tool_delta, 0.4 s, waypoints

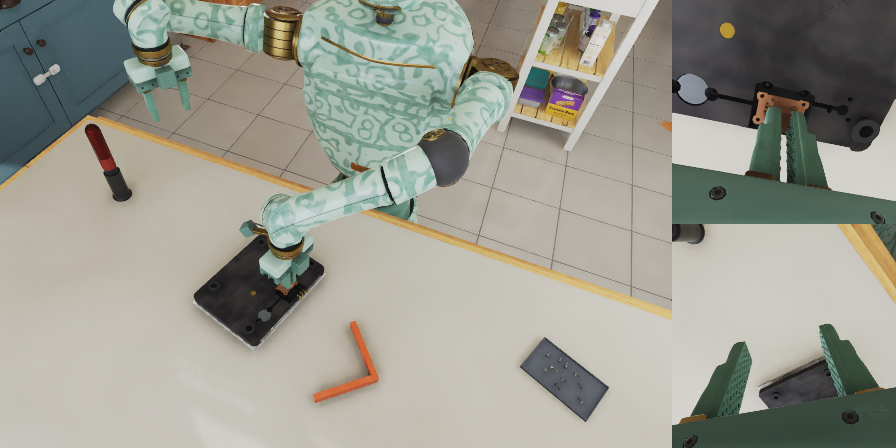R -322 619 799, 0 100 0, 81 0 59, 57. L -65 846 527, -1 100 0, 60 0 80, 7. Base. Camera 1671, 3 78 63, 100 -4 0

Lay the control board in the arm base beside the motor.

L498502508500500500498
